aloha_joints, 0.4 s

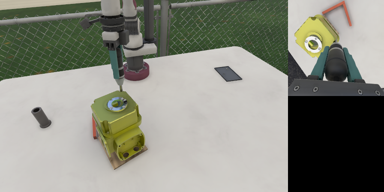R joints 16 16 92 -25 80 -103, 390 -115 269, 7 -4 -100, -90 43 -8, 35. Camera 866 -125 561, -74 15 -65, 22 97 -4
[0.272, 0.284, 1.604, -0.428, 1.395, -1.792, 0.44]

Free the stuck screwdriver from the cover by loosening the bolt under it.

[0.264, 0.262, 1.641, -0.422, 1.348, -1.763, 0.33]
